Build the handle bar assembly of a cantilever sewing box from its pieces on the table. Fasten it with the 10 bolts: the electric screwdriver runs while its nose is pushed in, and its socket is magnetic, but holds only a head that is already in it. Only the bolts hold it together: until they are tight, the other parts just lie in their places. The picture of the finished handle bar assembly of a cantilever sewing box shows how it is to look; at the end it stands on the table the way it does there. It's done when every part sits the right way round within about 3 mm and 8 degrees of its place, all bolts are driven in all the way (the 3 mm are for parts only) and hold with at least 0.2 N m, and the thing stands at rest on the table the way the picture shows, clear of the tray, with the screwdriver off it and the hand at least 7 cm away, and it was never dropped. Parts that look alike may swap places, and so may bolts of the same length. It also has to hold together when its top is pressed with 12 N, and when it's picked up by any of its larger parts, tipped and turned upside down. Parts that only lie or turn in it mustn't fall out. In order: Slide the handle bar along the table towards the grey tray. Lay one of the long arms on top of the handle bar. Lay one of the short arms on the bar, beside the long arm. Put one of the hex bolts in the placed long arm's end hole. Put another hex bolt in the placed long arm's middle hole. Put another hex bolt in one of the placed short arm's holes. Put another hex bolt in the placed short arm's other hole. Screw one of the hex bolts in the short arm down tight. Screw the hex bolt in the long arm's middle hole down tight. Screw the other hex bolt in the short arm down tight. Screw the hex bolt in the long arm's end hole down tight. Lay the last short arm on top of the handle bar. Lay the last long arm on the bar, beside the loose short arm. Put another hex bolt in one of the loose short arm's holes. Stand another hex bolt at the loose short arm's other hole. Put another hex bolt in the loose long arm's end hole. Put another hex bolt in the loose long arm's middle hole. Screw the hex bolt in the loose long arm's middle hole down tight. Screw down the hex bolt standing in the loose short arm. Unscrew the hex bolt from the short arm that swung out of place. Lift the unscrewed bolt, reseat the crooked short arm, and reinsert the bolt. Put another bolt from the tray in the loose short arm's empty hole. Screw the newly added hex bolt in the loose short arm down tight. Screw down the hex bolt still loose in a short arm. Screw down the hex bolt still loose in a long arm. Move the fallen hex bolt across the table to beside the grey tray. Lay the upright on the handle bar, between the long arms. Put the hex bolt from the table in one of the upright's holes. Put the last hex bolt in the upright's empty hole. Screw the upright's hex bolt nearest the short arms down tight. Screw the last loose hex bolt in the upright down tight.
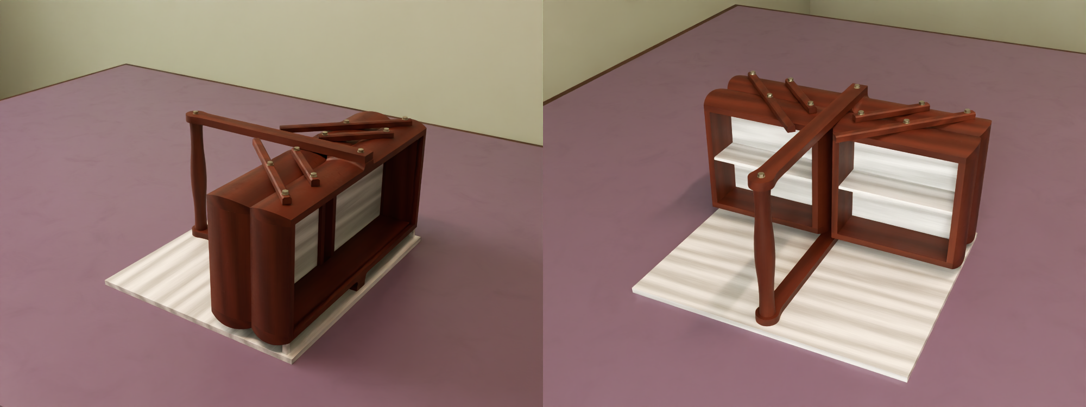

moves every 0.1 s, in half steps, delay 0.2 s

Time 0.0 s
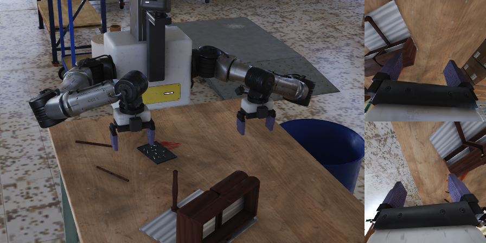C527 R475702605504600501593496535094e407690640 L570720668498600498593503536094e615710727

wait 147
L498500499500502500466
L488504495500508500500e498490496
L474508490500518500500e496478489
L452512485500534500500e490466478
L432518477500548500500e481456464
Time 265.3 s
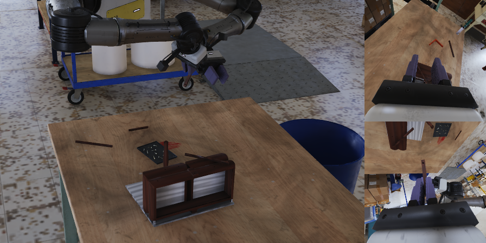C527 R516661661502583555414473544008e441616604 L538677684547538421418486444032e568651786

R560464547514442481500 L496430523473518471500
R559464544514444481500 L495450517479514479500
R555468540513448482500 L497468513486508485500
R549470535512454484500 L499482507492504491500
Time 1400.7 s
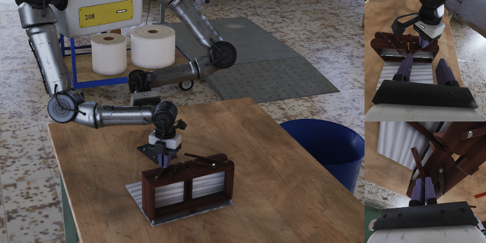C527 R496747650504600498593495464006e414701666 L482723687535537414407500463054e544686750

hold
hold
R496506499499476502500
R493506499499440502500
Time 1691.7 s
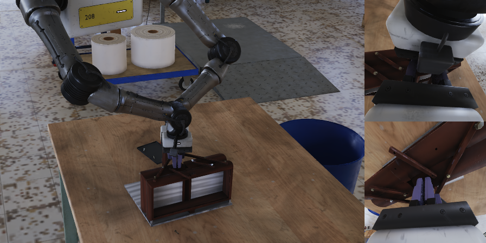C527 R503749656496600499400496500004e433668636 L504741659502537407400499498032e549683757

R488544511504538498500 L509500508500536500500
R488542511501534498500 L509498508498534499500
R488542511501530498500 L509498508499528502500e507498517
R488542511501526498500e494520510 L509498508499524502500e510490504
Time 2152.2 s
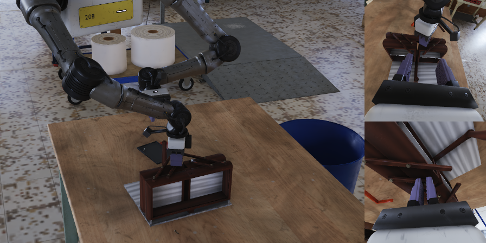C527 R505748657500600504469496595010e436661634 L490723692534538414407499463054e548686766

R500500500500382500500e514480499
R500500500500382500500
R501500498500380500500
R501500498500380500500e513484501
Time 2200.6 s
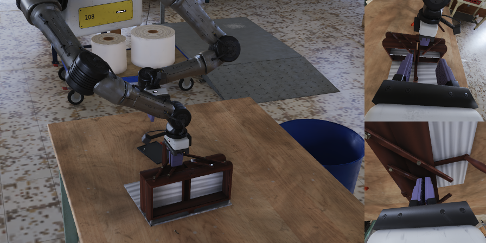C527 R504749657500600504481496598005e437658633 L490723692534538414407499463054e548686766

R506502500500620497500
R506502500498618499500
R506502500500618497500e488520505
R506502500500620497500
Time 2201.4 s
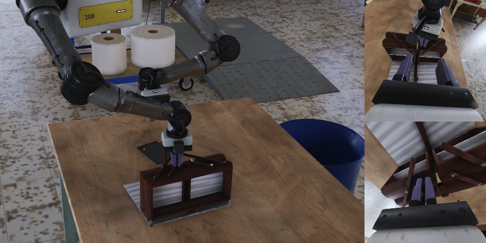C527 R505749654503600499599497486005e432667636 L490723693534538414407499463054e548686766

R503502497498620499500e486524509
R503502497498566499515
R503502497498470499505
R501500498498404499500
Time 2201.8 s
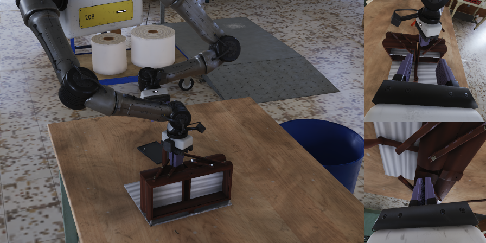C527 R505749654502600497571497430005e430672637 L490723692534538414407499463054e548686766

R501500498498380499500e514474491
R503498497498376499500
R501498498500378500500e515472489
R497498500500382500500
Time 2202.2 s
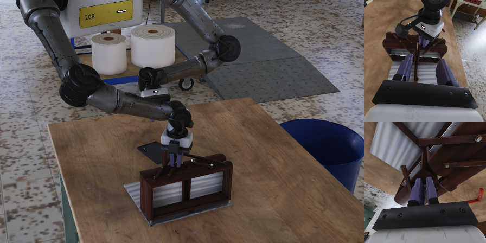C527 R506748654505600499600495502010e432667636 L490723692534538414407500463054e548686766

R500498500500382500500
R500500500500380500500e514476496
R502500501500380500500
R501498498500382500500
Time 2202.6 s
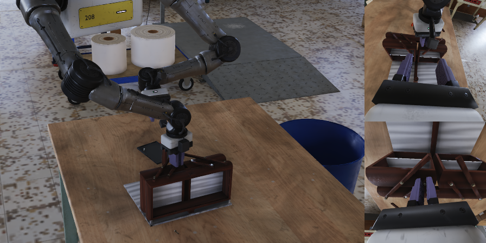C527 R506748656503600503551495586010e435662634 L490722692534538414407500463054e548686766

R498500499500382500500e513482498
R500500500500380500500
R500500500500380500500
R499502502500380500500e513484501
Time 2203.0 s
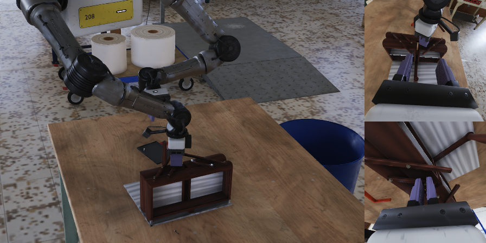C527 R505748657500600505476496597010e437658633 L490723692534538414407499463054e548686766

R500500500500380500500
R501498498500380500500
R500500500500382500500e511486499
R500500500500382500500
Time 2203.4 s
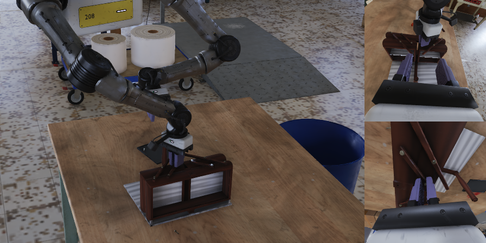C527 R503748657496600503405496531010e440655634 L490723692534538414407500463054e548685766

R500500500500380500500
R500500500500380500500e510486501
R499500502500380500500
R500500500500382500500
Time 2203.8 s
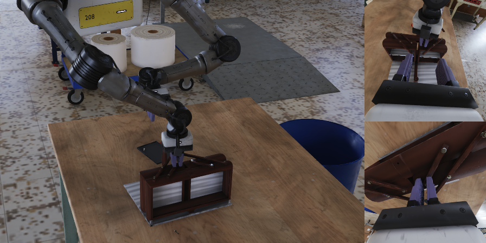C527 R502748655496600499416496445010e442652634 L490723692534538414407499463054e548686766

R500502500500382500500e507490504
R500502500500380500490
R500500500500380500500
R500500500500408500500e504492501
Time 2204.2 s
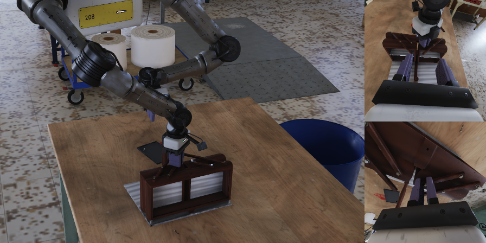C527 R503749654499600496491496401010e444650634 L490723692534538414407500463054e548686766

R500500500500456500500
hold
hold
R500500500500500500500
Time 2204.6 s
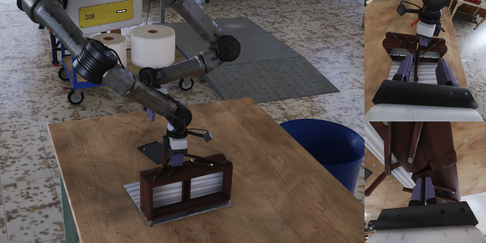C527 R504748653500600496521496402005e444650634 L490723692534538414407500463054e548686766

hold
hold
hold
hold
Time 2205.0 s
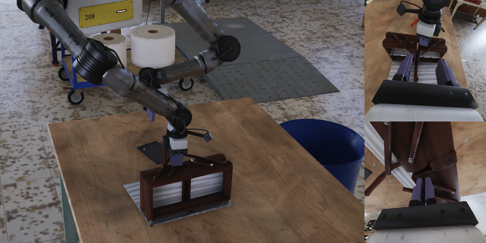C527 R504748653500600496521496402005e444650634 L490723692534538414407499463054e548686766

hold
hold
R500502500500518500500
R500502500500564500500
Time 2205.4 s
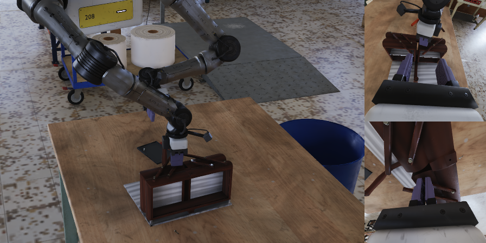C527 R504748653500600496520496402005e444650634 L490723692534538414407499463054e548686766

R500502500500604500500e496506499
R500502500500618500500
R500502500500620500500
R500502500498620499500e493508499
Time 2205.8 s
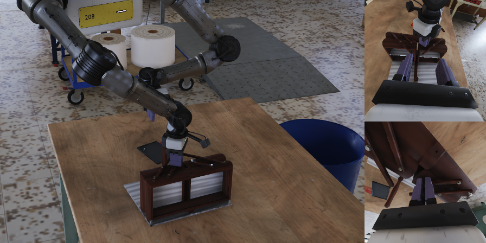C527 R502749654497600497448496415005e443651634 L490723692534538414407499463054e548686766

R502502501498620499500
R502502501501620498500e493510499
R502502501501620498500
R503502503500620500500
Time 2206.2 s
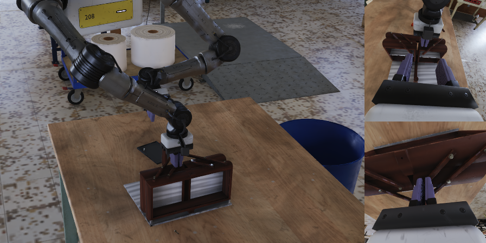C527 R502749656496600500403496477005e441653634 L490723692534538414407499463054e548686766

R503502503500620500500e494512500
R503502503498618499500
R504502501498618499500
R504502501501620498500e490516502
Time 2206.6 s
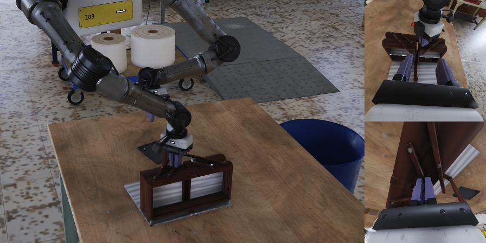C527 R503749657497600503421496561005e440655633 L490723692534538414407499463054e548686766

R504502501501620498500
R504502501498620499500
R506502500500620497500e490518502
R506502500500620497500
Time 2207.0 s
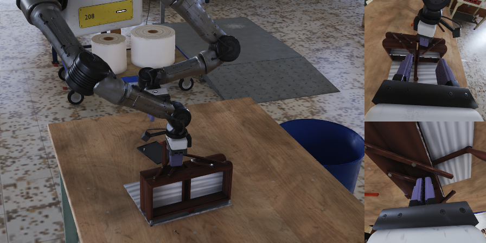C527 R505749657501600504510496599005e437659634 L490723692534538414407499463054e548686766

R506502500500620497500
R506502500500618497500e488522505
R506502500500618497500
R504502498498620499500
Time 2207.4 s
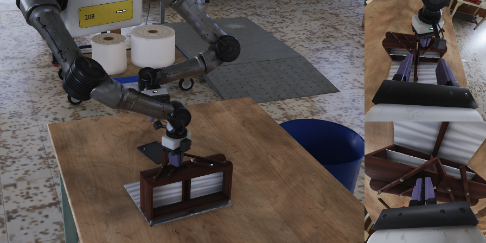C527 R506749656503600502577496563005e435663634 L490723692534538414407499463054e548686766

R504502498498620499500e489522506
R503502497498620499500
R503502497498620499500e488522508
R503502497498620499500
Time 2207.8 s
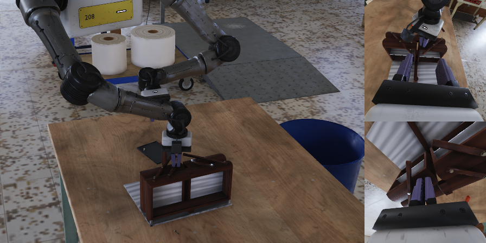C527 R505749654503600499598496479005e432668636 L490723692534538414407499463054e548686766

R501500498498582499514
R500500497501490498505
R501498498501414498500e509478489
R501498498498386499500
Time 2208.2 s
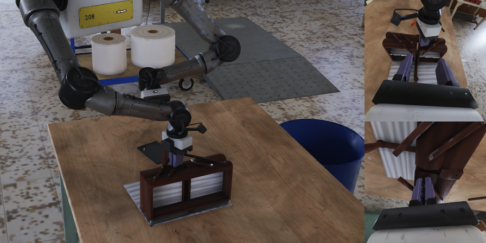C527 R505749654503600498583496445008e430671637 L490723692534538414407500463054e548686766

R501496498500380500500
R500498500500380500500e514474491
R500500500500380500500
R500500500500380500500
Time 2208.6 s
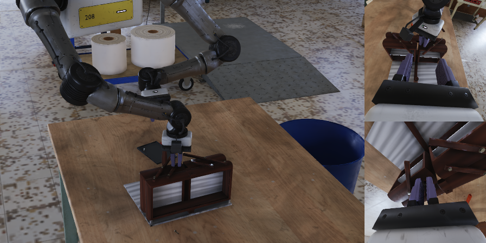C527 R506748655505600500595495530010e433665635 L490723692534538414407499463054e548686766

R500500500500380500500e514478496
R500500500500382500500
R501498498500382500500
R500500500500380500500e515480498
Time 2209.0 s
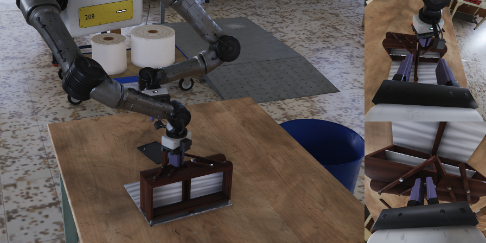C527 R506748656503600503546496589010e436661634 L490723692534538414407500463054e548685766

R500500503500380500500
R500500500499382502500
R500500500499382502500e513484501
R500500500500380500500
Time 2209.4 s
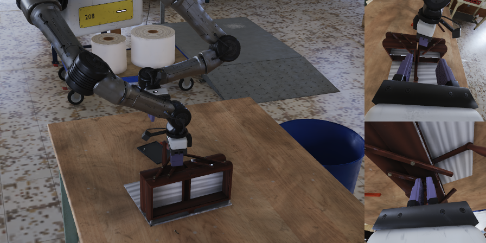C527 R504748657499600504449496586010e438657633 L490723692534538414407499463054e548686766

R500498500500380500500
R499500502500380500500e511484499
R500500500500380500500
R501500498500382500500
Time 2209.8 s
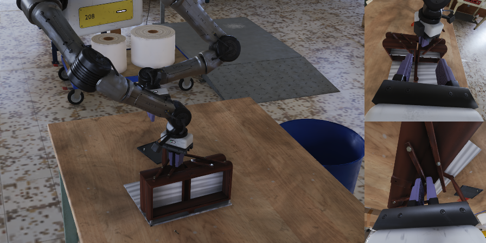C527 R503748657497600502403496525010e440654633 L490723692534538414407499463054e548686766

R498500499500382500500e509488502
R500500500500380500500
R501500498500380500500
R498504499500380500500e509492502
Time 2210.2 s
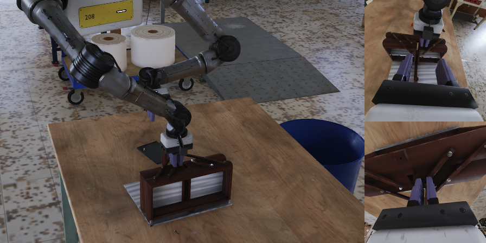C527 R502748655497600498428496431010e442651634 L490723692534538414407500463054e548685766

R498504499500382500490
R500500500500380500500
R502500501500398500500e507492501
R500500500500446500500
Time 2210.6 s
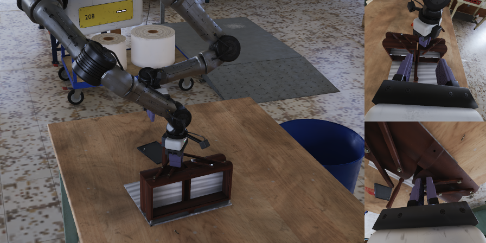C527 R503749654499600496497496400007e443650634 L490723692534538414407500463054e548686766

R500500500500484500500
hold
hold
hold
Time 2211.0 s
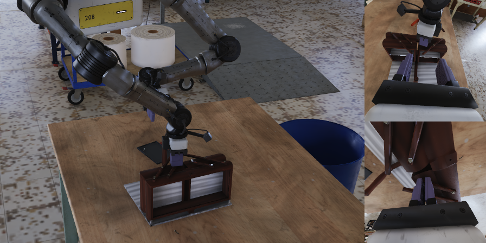C527 R503749653500600496522496402005e444649634 L490723692534538414407499463054e548686766

hold
hold
hold
hold
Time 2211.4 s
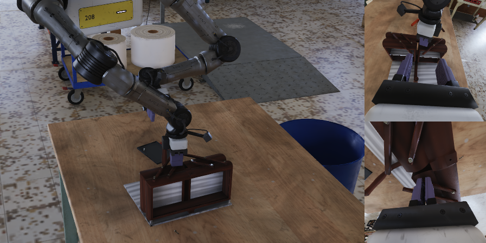C527 R503749653500600496522496402005e444649634 L490723692534538414407500463054e548686766

hold
hold
R500500500500532500500
R501502498500580500500
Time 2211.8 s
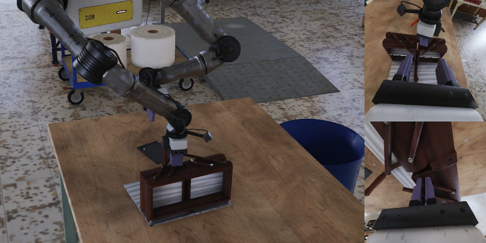C527 R503749653500600496521496402005e444649634 L490723692534538414407500463054e548686766

R501502498500610500500e496508502
R501502498500618500500
R500502500500618500500
R500500500500620500500e494508498
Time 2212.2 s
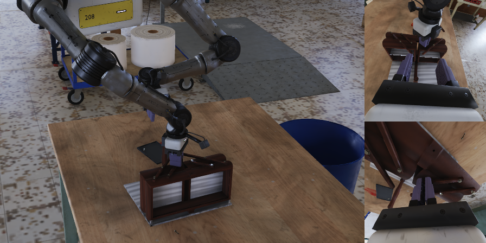C527 R502749654497600497452496412005e443651634 L490723692534538414407499463054e548685766

R500500500500620500500
R502502501500620500500
R502502501500620500500e493510499
R502502501500620500500
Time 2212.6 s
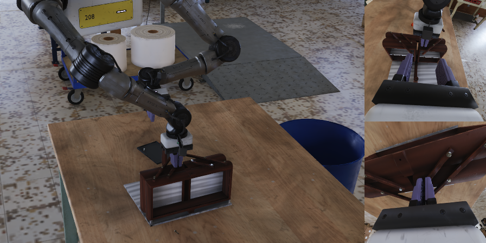C527 R502749656496600500400496494005e441653634 L490723692534538414407499463054e548686766

R502502501501620498500
R502502501501620498500e490514502
R502502501501620498500
R503502500501618498500
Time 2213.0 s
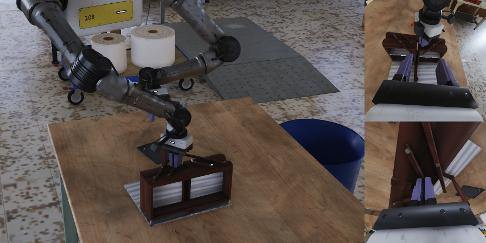C527 R503749657498600503433496574005e439656633 L490722692534538414407499463054e548686766

R503500500501620498500e490516499
R503500500501620498500
R503502500500620497500
R503502500500620497500e489518504
